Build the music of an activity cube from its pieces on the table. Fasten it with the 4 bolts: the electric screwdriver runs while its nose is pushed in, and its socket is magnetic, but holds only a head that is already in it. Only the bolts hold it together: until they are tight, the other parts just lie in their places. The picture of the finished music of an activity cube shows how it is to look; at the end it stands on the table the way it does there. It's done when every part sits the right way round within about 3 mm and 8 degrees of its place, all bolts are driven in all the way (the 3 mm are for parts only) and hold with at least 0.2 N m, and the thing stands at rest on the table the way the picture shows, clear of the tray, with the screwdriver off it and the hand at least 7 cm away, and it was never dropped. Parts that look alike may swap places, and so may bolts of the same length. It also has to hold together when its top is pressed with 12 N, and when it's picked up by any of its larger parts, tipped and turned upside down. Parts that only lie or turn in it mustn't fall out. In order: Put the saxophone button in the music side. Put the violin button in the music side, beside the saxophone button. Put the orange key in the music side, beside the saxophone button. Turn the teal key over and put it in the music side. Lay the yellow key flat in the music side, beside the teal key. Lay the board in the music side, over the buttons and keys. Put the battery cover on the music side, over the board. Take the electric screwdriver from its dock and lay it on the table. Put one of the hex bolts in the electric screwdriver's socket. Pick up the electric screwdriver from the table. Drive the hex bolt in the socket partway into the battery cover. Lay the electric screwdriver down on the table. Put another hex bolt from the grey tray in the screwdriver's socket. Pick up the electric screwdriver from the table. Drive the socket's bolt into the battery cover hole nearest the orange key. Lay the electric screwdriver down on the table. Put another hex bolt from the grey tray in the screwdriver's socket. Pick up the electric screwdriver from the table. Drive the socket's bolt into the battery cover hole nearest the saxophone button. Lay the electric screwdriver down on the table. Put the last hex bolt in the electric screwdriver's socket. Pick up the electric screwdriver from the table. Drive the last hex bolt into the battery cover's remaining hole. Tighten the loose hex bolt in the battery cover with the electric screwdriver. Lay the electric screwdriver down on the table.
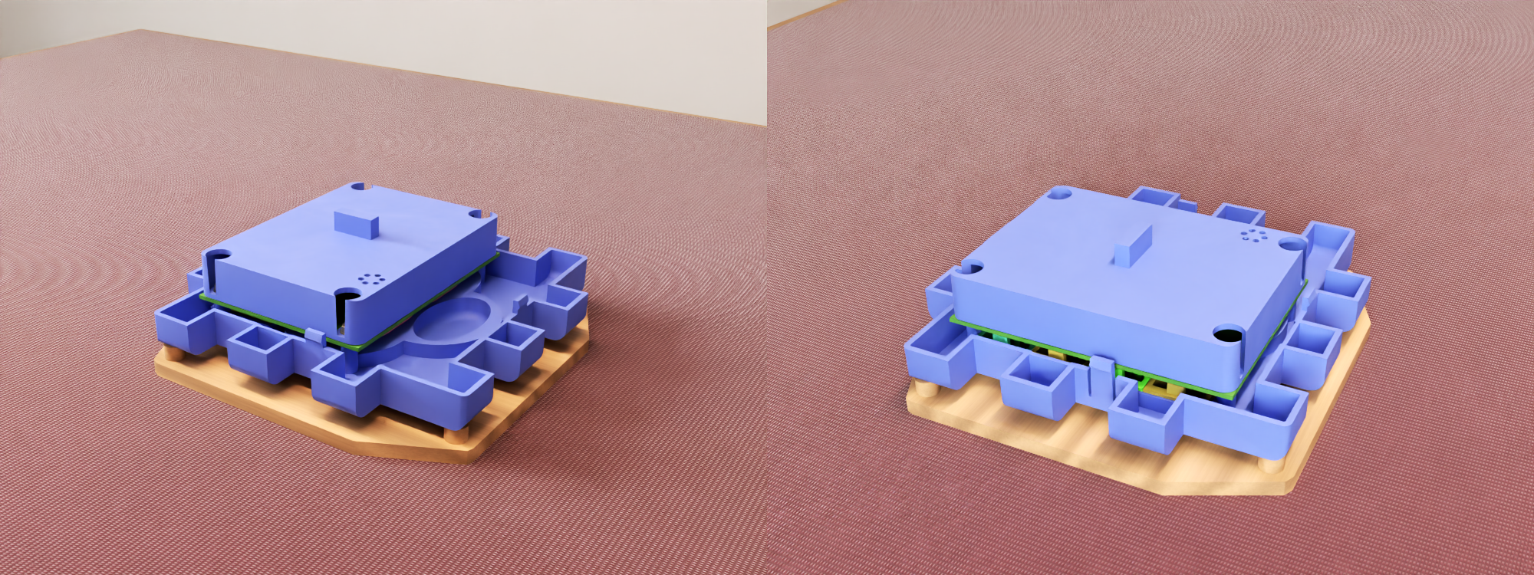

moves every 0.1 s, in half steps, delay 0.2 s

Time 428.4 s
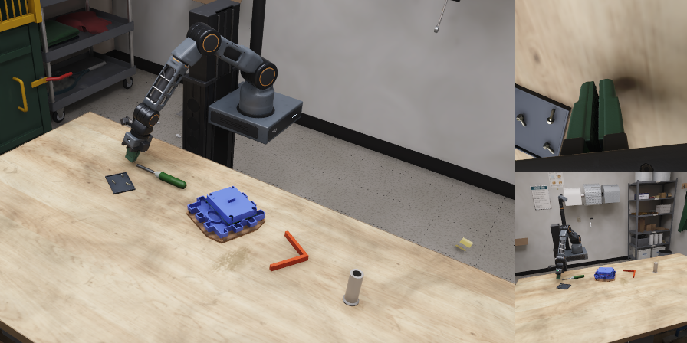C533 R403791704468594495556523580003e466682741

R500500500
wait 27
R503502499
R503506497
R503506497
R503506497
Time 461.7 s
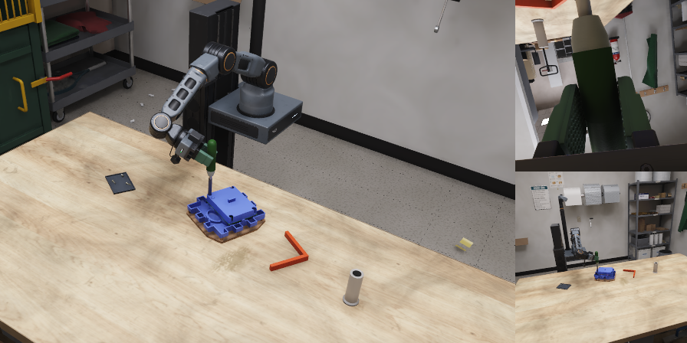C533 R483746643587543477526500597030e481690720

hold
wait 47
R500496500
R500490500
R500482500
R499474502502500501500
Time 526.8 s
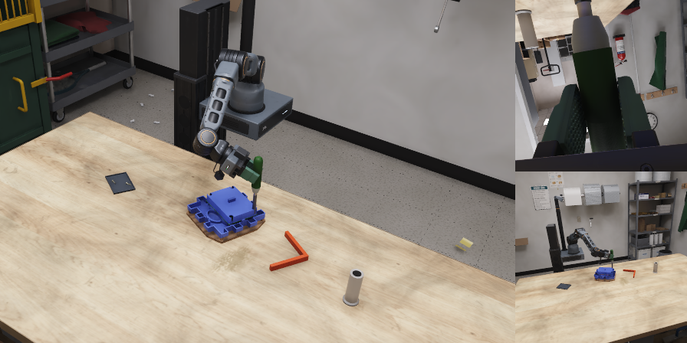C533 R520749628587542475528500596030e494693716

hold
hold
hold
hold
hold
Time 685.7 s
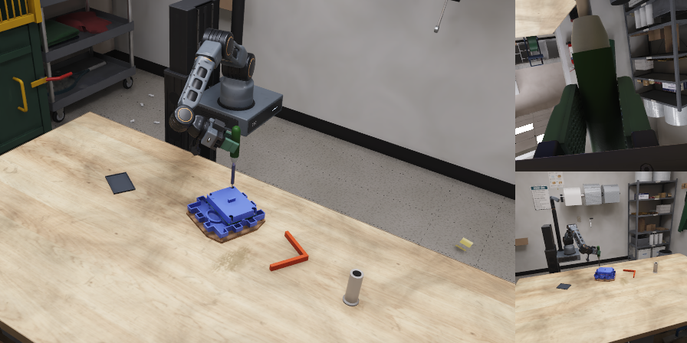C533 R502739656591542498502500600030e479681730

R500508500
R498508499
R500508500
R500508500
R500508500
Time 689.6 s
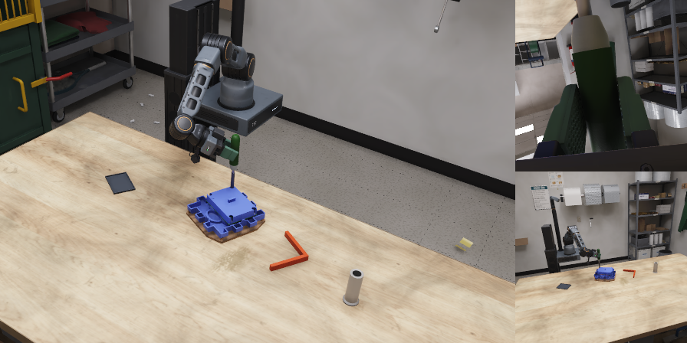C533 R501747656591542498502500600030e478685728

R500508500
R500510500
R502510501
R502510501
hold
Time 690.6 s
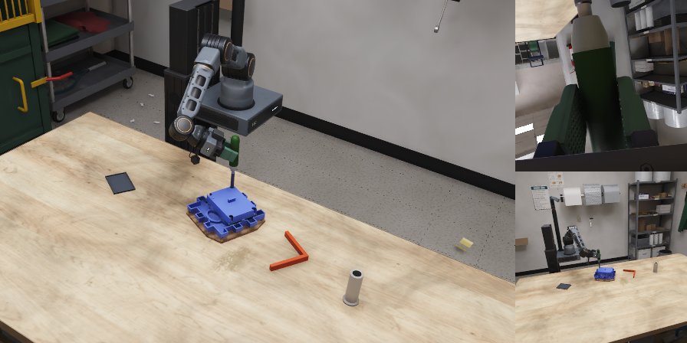C533 R501748656591542498502500600030e478685728

R501508498
hold
hold
R502508501
hold
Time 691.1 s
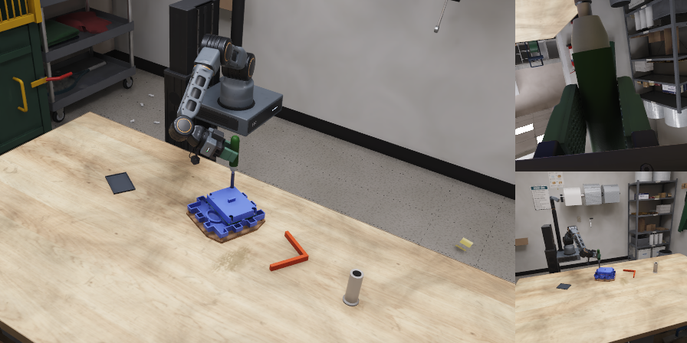C533 R501748656591542498502500600030e478686727

R502508501
hold
hold
R502508501
hold
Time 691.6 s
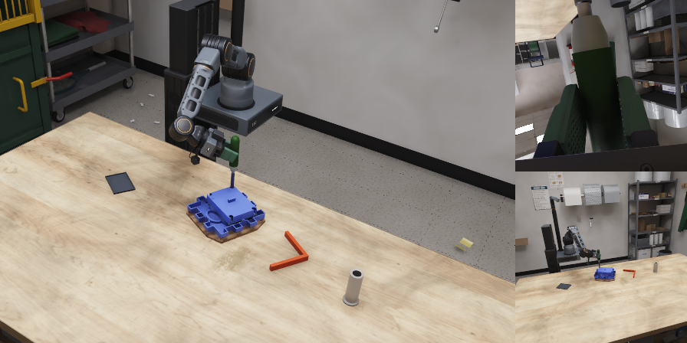C533 R501748656591542498502500600030e478686727

hold
R501508498
hold
hold
R502508501
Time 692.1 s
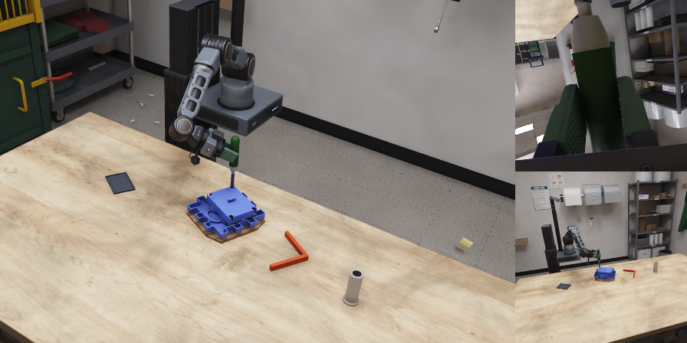C533 R501749656591542498502500600030e478686727

hold
hold
hold
R502508501
hold
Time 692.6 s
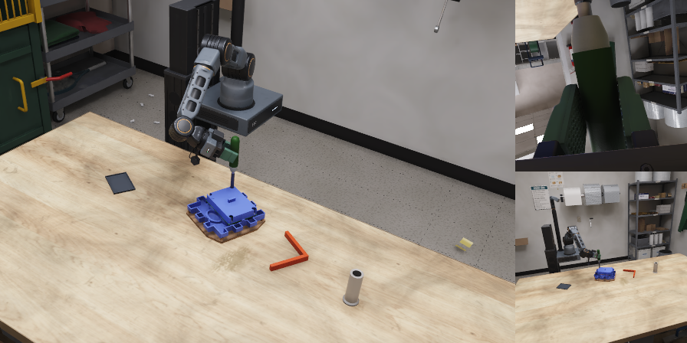C533 R501749656591542498502500600030e478686727

hold
R500508500
hold
hold
hold
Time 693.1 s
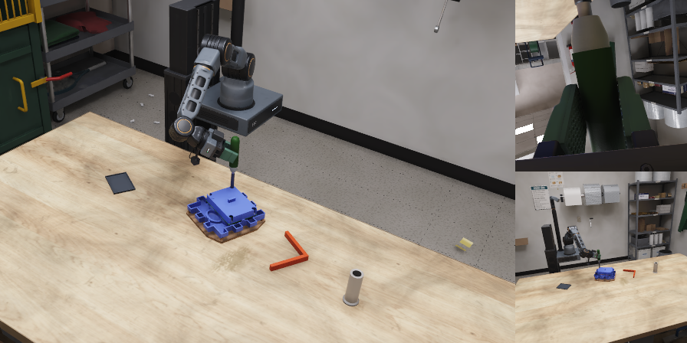C533 R501749656591542498502500600030e478686727

R502508501
hold
R502508501
hold
hold
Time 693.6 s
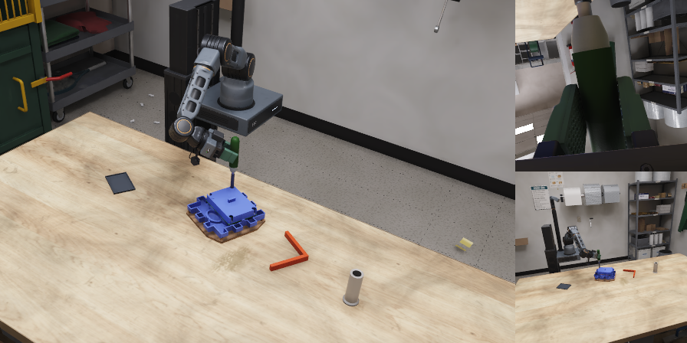C533 R501749656591542498502500600030e478686727

R500508500
hold
R502510501
hold
hold
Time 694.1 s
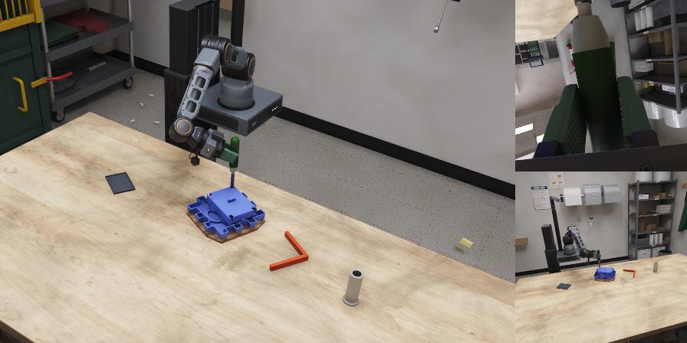C533 R501749656591542498502500600030e478686727

hold
R501510498
hold
R502510501
R502510501
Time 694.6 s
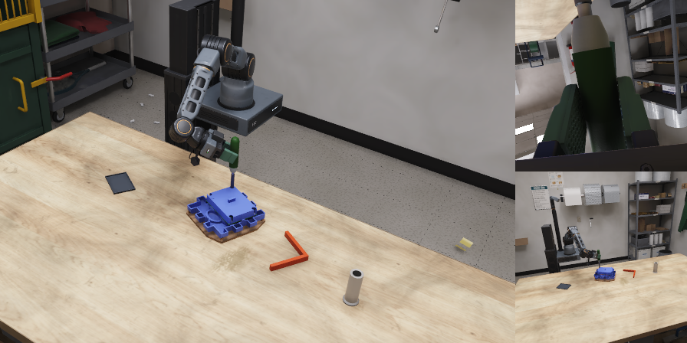C533 R501749656591542498502500600030e478686727

hold
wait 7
R502506501
R502504501500498500500
R502500501502496501500
R500498500502496501500
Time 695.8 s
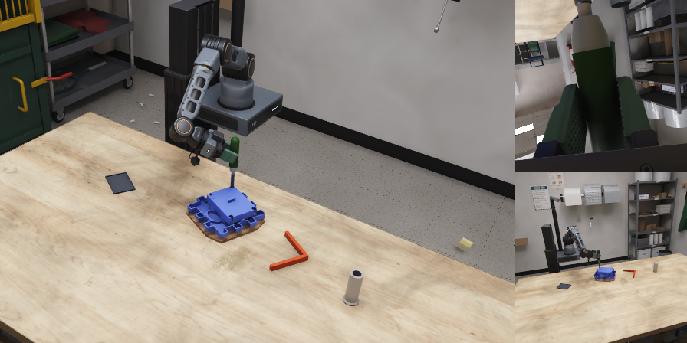C533 R501749656591542498502500600030e478686727

R500498500
R501496503500498500500
R501494503
R500492500
R500490500
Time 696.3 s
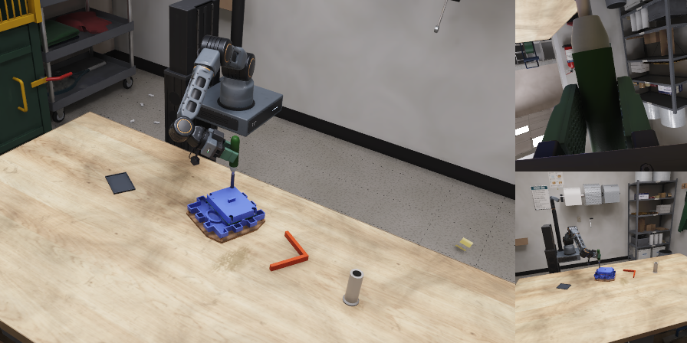C533 R501748656591542501499500600030e478686727

R500492500
hold
R500496500
hold
hold
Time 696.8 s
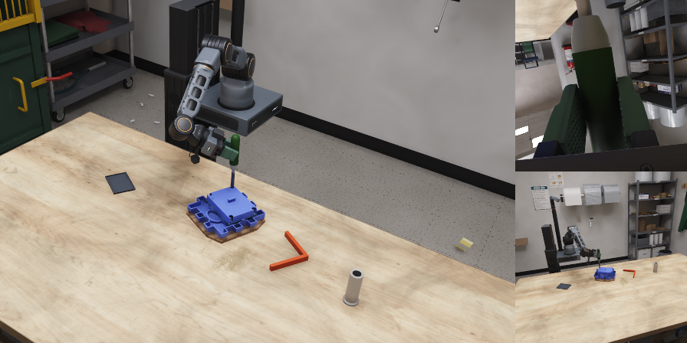C533 R501747656591542501499500600030e478686727

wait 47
R499494502
R499490502
R500480500
R500472500
R491468495500504500500
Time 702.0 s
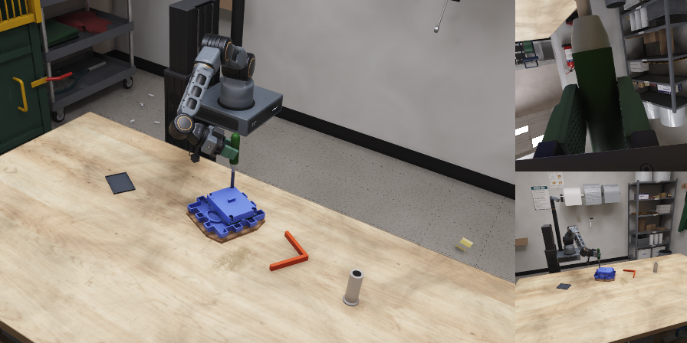C533 R501745656591542501499500600030e478685728

R481468489500510500500
R464474477500516500500
R447482464500522500500
R440490460498526499500
R438494459498528499500
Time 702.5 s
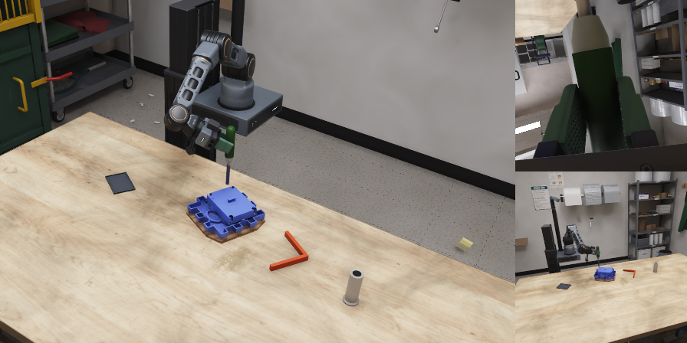C533 R496738653590543493508500600030e477683730

R452498468500524500500
R468500476501516498500
R483498488498508499500
hold
R500498500500502500500
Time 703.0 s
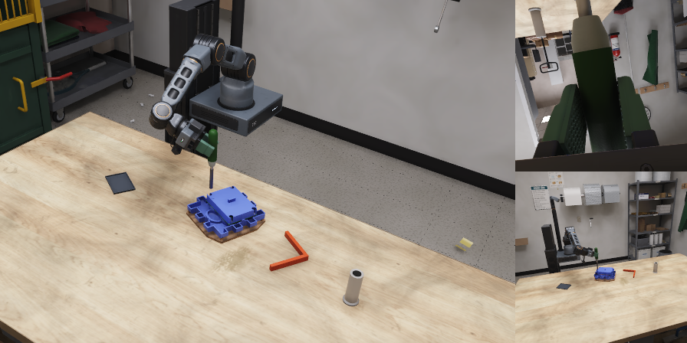C533 R483737644587542476527500596030e471687729

hold
hold
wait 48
R500502500
R500506500
R500508500
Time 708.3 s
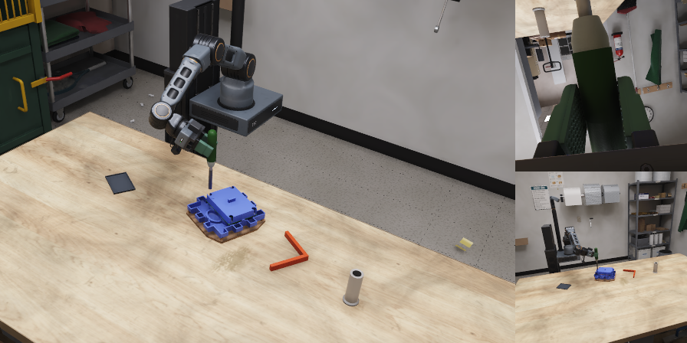C533 R483737644587542474528500596030e471687729

R500508500
R500510500
R500510500
R500508500
R500508500
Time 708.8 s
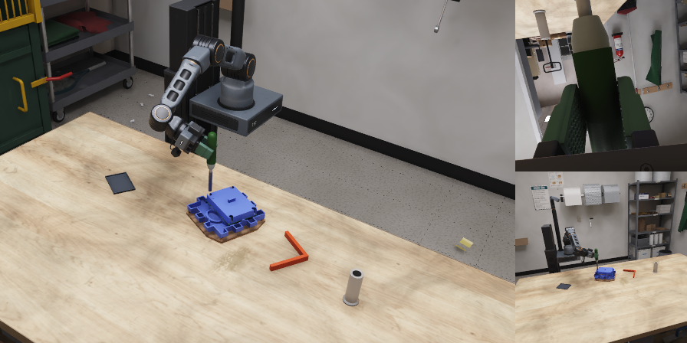C533 R483740643587542474528500596030e471688729

R500508500
R499508502
R499508502
R499508502
R500508500
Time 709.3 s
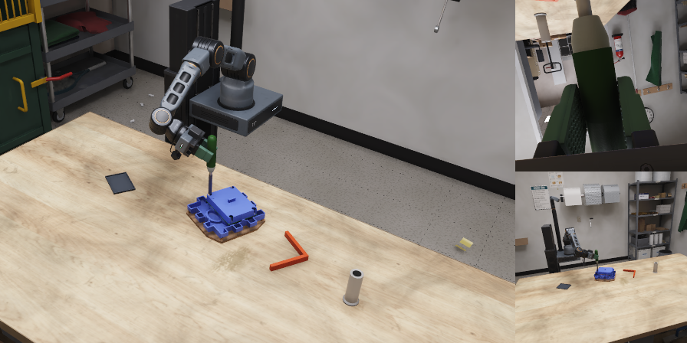C533 R483742643587542474528500596030e471689728

R500508500
R500508500
R500508500
R500510500
R500510500
